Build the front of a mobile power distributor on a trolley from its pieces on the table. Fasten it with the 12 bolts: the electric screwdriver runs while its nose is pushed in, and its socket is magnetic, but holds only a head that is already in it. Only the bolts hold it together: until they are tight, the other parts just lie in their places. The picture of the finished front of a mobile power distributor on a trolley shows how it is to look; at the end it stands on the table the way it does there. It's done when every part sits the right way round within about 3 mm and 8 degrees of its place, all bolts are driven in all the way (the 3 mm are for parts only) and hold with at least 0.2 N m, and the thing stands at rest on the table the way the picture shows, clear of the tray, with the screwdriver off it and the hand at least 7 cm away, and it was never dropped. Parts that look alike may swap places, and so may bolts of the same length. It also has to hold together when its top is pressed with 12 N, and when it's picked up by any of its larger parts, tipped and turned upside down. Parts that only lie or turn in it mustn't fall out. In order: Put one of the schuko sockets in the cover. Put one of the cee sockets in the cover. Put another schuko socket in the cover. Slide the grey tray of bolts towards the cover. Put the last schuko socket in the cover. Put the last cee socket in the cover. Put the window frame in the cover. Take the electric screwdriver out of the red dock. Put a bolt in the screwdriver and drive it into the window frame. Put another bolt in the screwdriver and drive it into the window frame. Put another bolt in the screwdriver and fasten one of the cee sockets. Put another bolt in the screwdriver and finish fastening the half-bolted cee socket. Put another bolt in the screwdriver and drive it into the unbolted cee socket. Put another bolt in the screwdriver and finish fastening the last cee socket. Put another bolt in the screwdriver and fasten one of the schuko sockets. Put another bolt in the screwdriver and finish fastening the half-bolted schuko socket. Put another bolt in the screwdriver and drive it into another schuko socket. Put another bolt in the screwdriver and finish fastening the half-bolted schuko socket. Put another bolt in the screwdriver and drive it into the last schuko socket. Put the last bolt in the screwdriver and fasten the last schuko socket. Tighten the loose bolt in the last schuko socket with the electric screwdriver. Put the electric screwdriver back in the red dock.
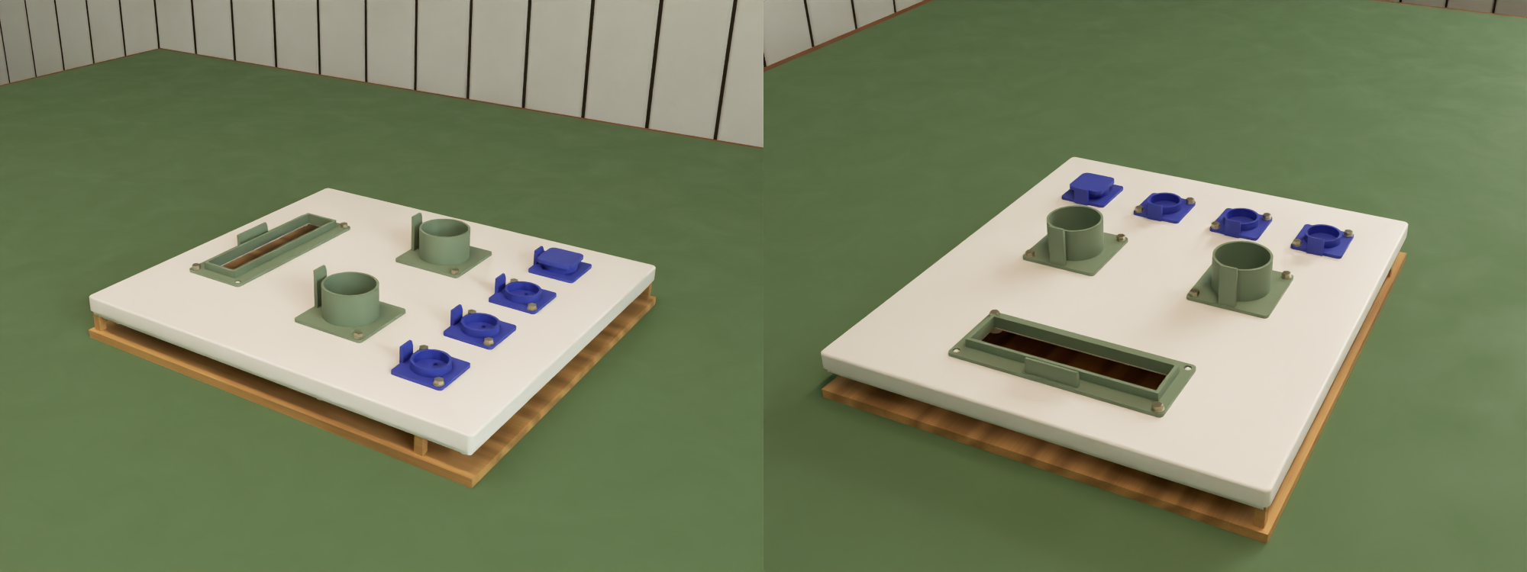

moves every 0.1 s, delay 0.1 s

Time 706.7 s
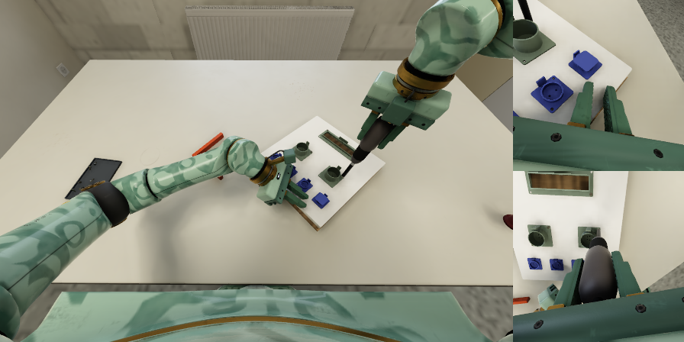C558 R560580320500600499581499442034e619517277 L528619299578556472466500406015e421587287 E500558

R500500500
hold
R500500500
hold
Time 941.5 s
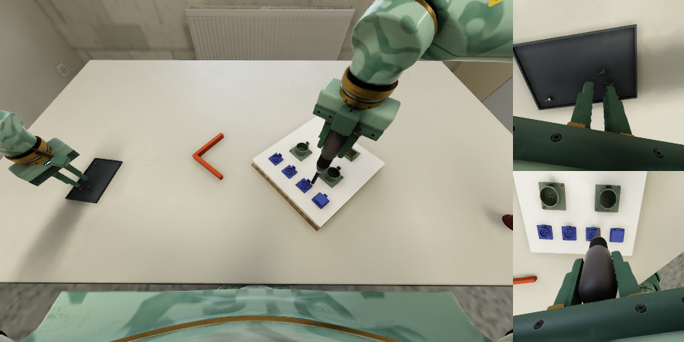C558 R536579313500600500581500442034e606518291 L363621320501600500450500413014e362535253 E500558

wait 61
L501500499
L504501497500501500500
L507503495500503500500
L510504493500503500500
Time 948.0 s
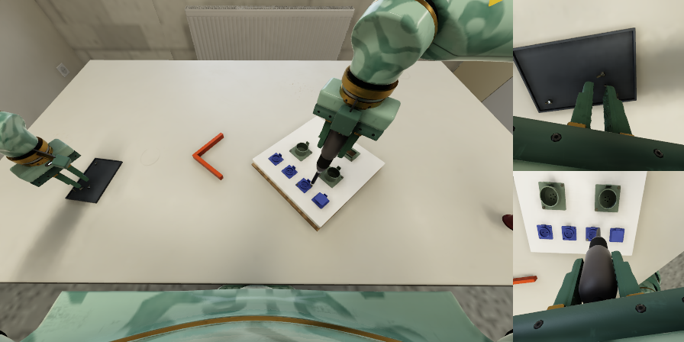C558 R536579313500600500581500442034e606518291 L364622319501600500448500414014e361535253 E500558

L510505493500503500500
L507505495
L504505497500501500500
L502505498
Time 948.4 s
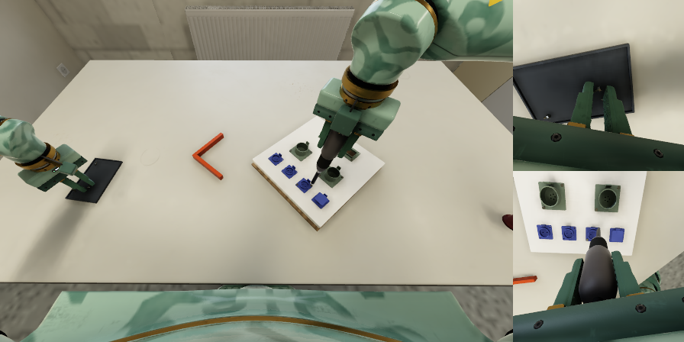C558 R536579313500600500581500442034e606518291 L367624317501600499446500416014e361536252 E500558

L501504499
hold
hold
L500499500500501500492
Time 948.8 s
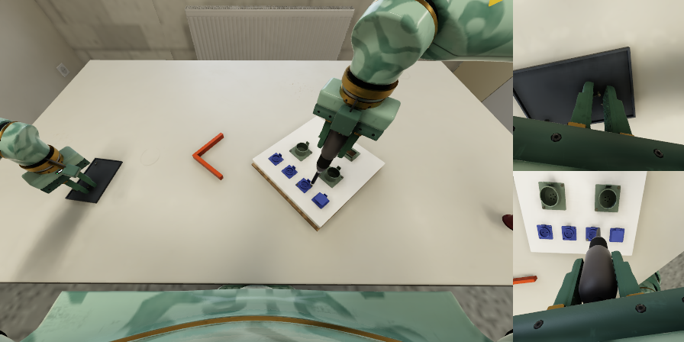C558 R536579313500600500581500442034e606518291 L368625317501600499446500416014e361536253 E500558

hold
hold
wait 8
L500499500
L501499502
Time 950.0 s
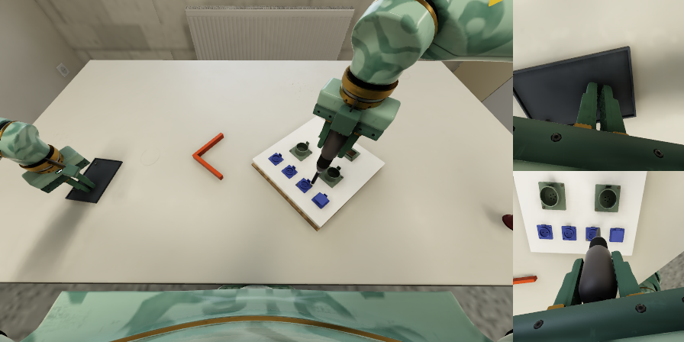C558 R536579313500600500581500442034e606518291 L368625317501600499445500416006e361536253 E500558

L502499504
L503500505
L502500504
L502499503
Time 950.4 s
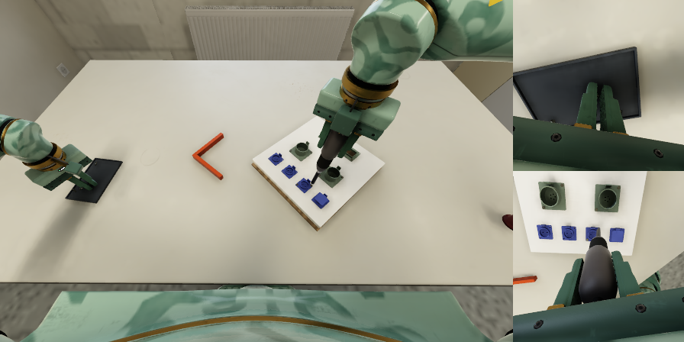C558 R536579313500600500581500442034e606518291 L368625319501600499445500416006e362536255 E500558

hold
L501499500501499500504
hold
L500500500500500500500
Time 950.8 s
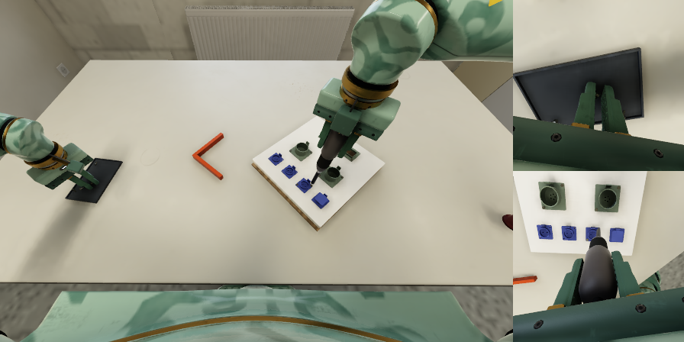C558 R536579313500600500581500442034e606518291 L369625319501600500446501416010e362536255 E500558

hold
L500499499
L500497499
L500494500
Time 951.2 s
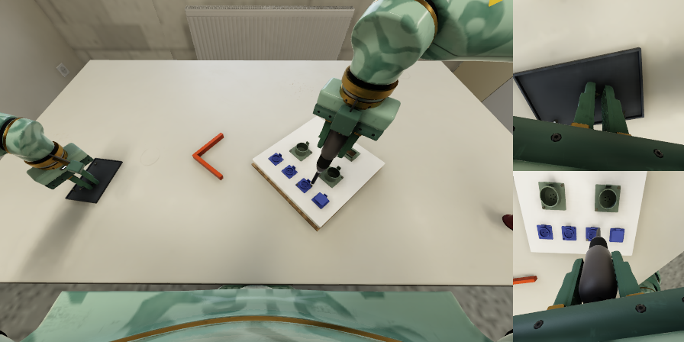C558 R536579313500600500581500442034e606518291 L369625319501600500446500416010e362536255 E500558

L498493501500502500500
L496492502500504500500
L494492505500506500500
L492493507500508500500
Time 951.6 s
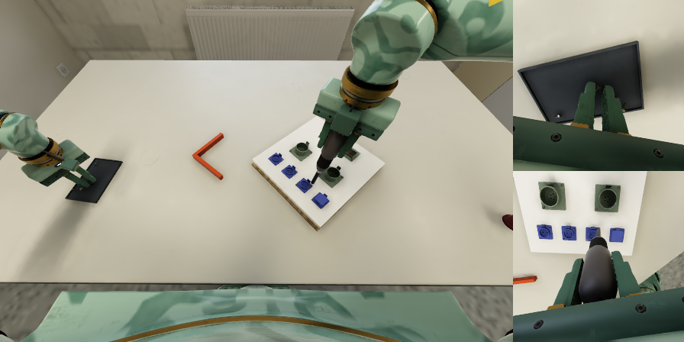C558 R536579313500600500581500442034e606518291 L367622321501600500441500419010e362535255 E500558

L492495507500508500500
L493496505500507500500
L496497503500505500500
hold
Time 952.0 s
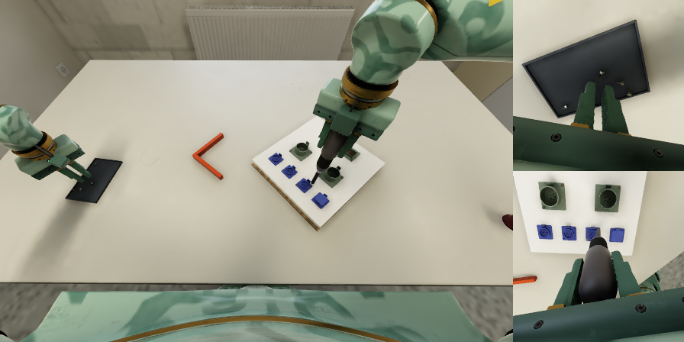C558 R536579313500600500581500442034e606518291 L365620324501600499433500426010e363534256 E500558

hold
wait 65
L500501499
L501503498500501500500
L503505497500503500500
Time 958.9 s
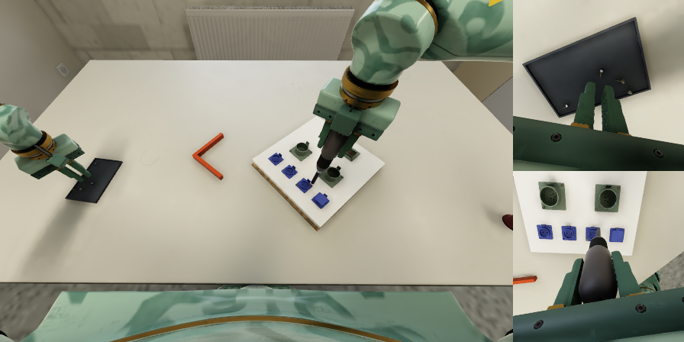C558 R536579313500600500581500442034e606518291 L365621324501600499433500426010e363535257 E500558

L503507497500503500500
L502507497500503500500
L502506497
L501505498
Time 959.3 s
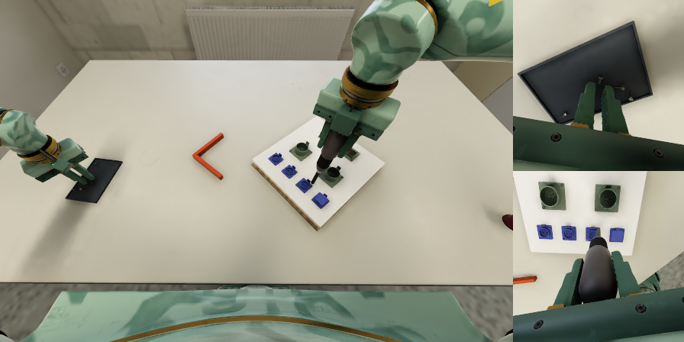C558 R536579313500600500581500442034e606518291 L366624323501600499429500429010e363535257 E500558

L501504499
L500502500
hold
hold
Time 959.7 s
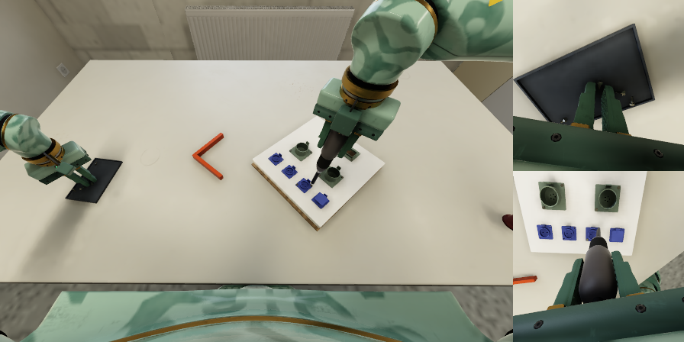C558 R536579313500600500581500442034e606518291 L366625323501600499429500429010e363536257 E500558

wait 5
L500500499500500500497
hold
hold
hold
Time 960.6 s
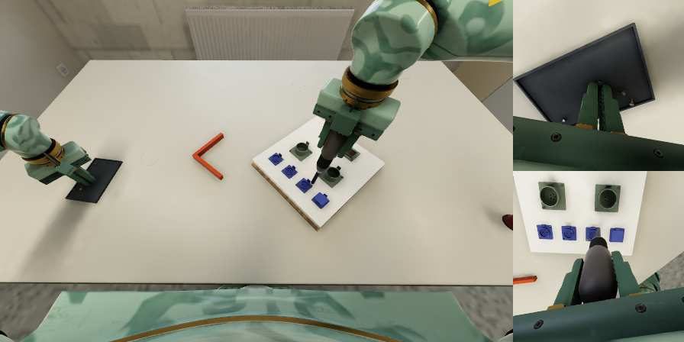C558 R536579313500600500581500442034e606518291 L366625323501600499429500429004e363536257 E500558

hold
L501499499
L502499499
L502500499
hold
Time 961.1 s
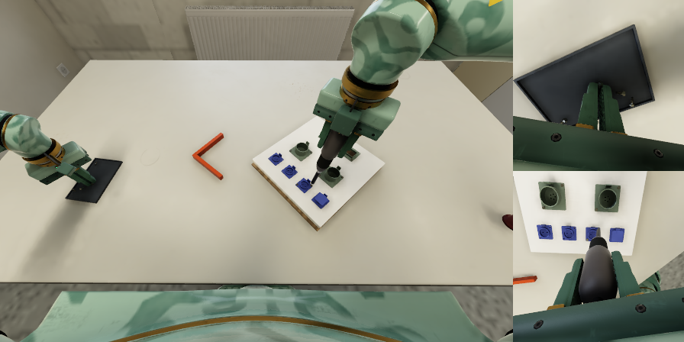C558 R536579313500600500581500442034e606518291 L367625323501600499429500429004e363536257 E500558

hold
L500499499500500500495
hold
hold
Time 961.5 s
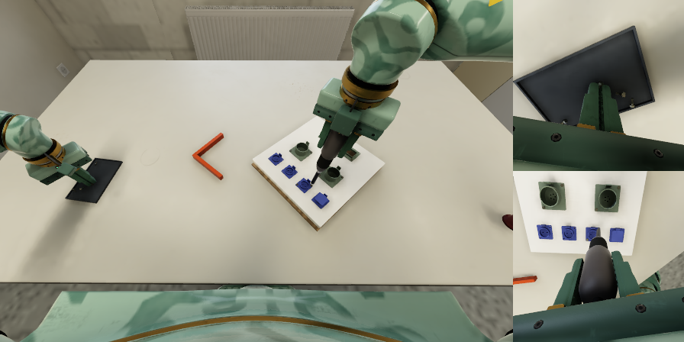C558 R536579313500600500581500442034e606518291 L367625322501600499429500429001e363536257 E500558

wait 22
L501496499500500499500
L504488499499500498500
L509479498498500497500
L516471497497500496500
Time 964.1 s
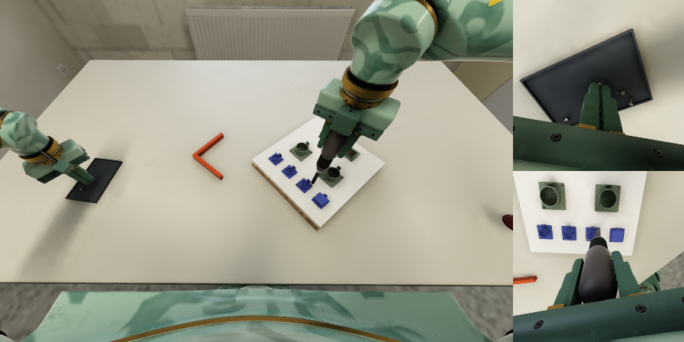C558 R536579313500600500581500442034e606518291 L369621322504600498429501429001e362535256 E500558

L523466496495499494500
L530463496493498491500
L536463495492498489500
L541468495491499487500
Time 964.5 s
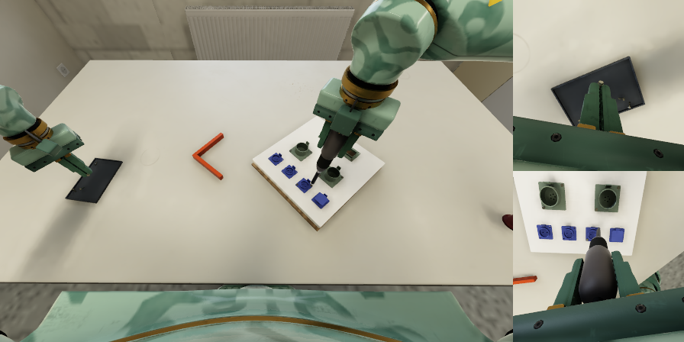C558 R536579313500600500581500442034e606518291 L381606320515598490431503427001e362532255 E500558

R498496499 L546476495489498486500e506491517
R495489500 L550484495488498485500
R489482501 L553490497488498484500
R481477501 L556495498487497483500
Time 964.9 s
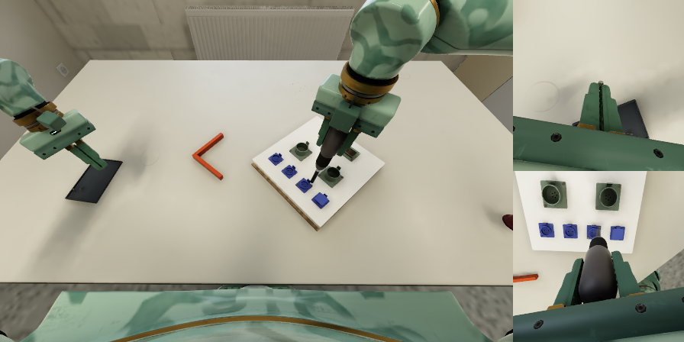C558 R533575313500600500581500442034e604516292 L402600318536590475434505425001e365530263 E500558

R472477499 L557497501486497483500
R464478498 L557497502487498483500
R459481495 L557496502487498483500
R455485494 L556495502487497483500
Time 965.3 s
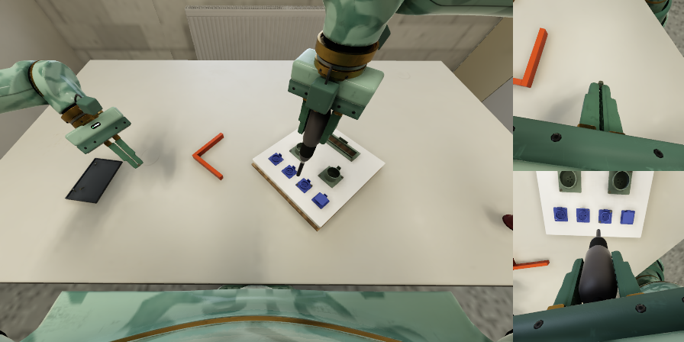C558 R519567312501600499581499442034e591510298 L427599318556572459437505422001e372533276 E500558

R453486493 L556496500487497484500e520515525
R453487493 L555497498488498484500
R453486493 L554499495488498485500
R454485494 L553503491487498485500
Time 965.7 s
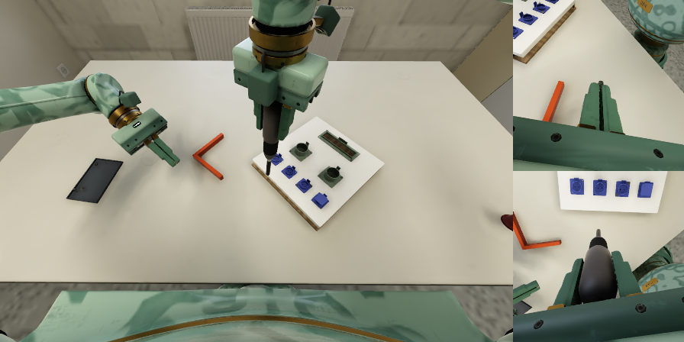C558 R499562310501600499581499442034e571506303 L451599317571549449440504420001e381541286 E500558

R457485495 L550506489487498485500
R462487496 L545509487488498486500e519526511
R470492497 L538510486490498488500
R479499498 L530509486492499491500
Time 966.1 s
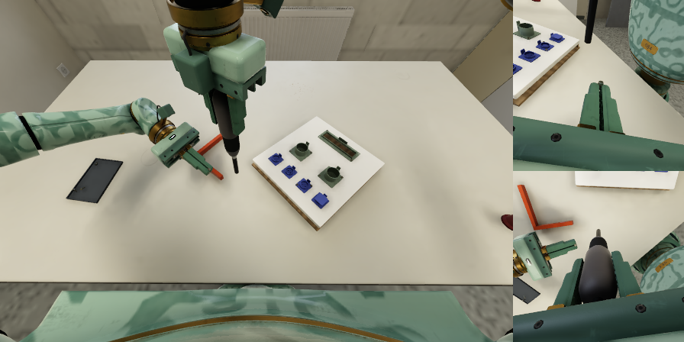C558 R482557308501600499581499442034e555503303 L471603311579524444442501418001e389552291 E500558

R487504498 L521506489494499494500
R494506499 L510503494497499497500
R499505500
R500503500
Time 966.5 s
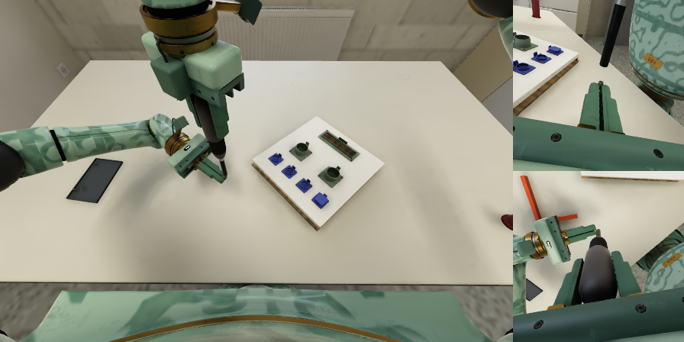C558 R478560308500600500581500442034e552504304 L477604308581517444443500418001e391557291 E500558

hold
hold
R501498499
hold
hold
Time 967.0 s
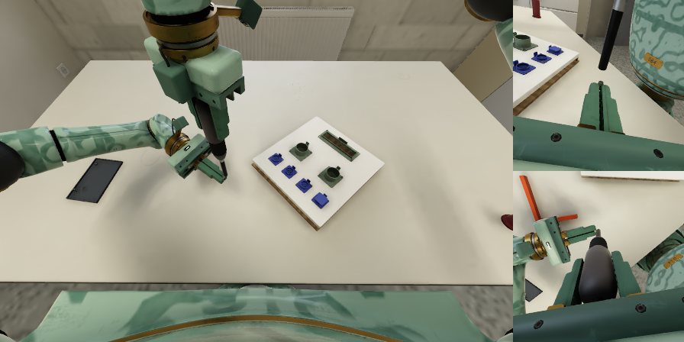C558 R479560308500600500581500442034e552504304 L476605308581517444443500418001e391557291 E500558

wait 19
R499499499
R499500500
R498501500
R497502500
R497503500
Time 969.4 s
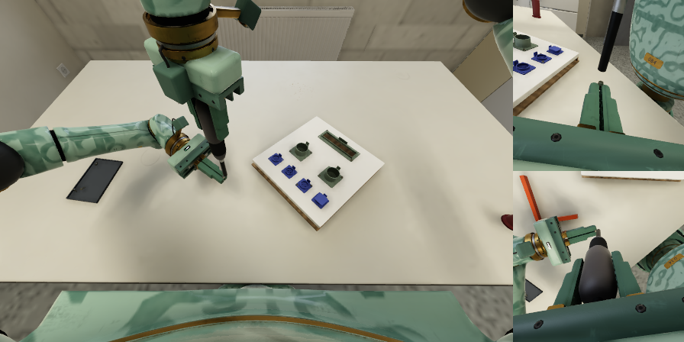C558 R478561308500600500581500442034e551505304 L476605308581517444443500418001e391557291 E500558

R498503500
R498502500
R498502500
R498502500
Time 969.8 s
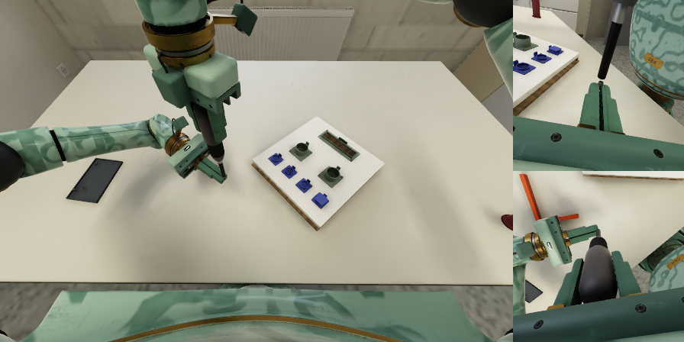C558 R477562309500600500581500442034e550506304 L476605308581517444443500418001e391557291 E500558

R499501500
R500501500
R500501500
R500502499
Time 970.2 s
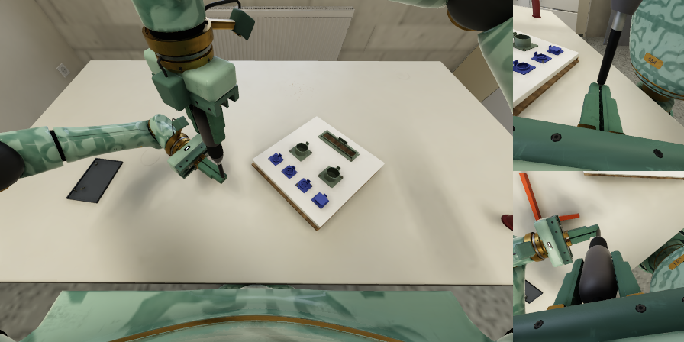C558 R476564309500600500581500442034e549507304 L476605308581517444443500418001e391557291 E500558

R500503499
R500504499 L501497500
R501504499
R501504499
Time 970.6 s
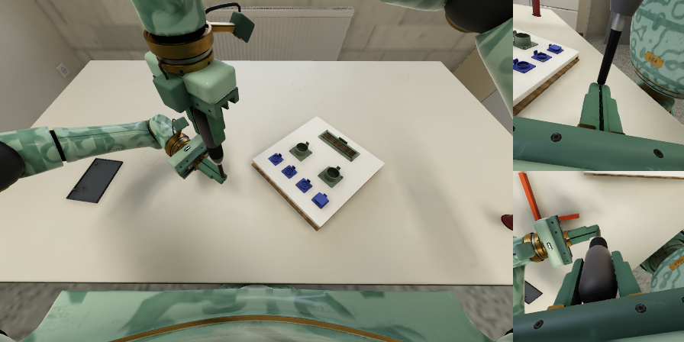C558 R476564309501600500581499442034e549507304 L476605308581518444443500418001e391557291 E500558

hold
R500502500
hold
R499500500
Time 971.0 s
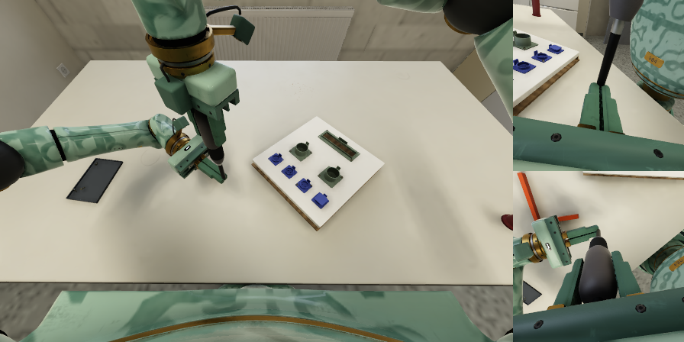C558 R476565309501600499581499442034e549507304 L476605308581518444443500418001e391557291 E500558

R500498499
R500497499
R500498499
L500499499
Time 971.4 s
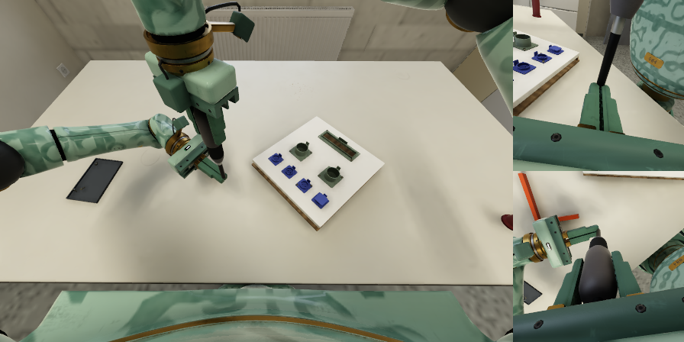C558 R476564309501600500581499442034e549507304 L477604308581517444443500418001e391557291 E500558

hold
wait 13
L500499499500500500520
hold
hold
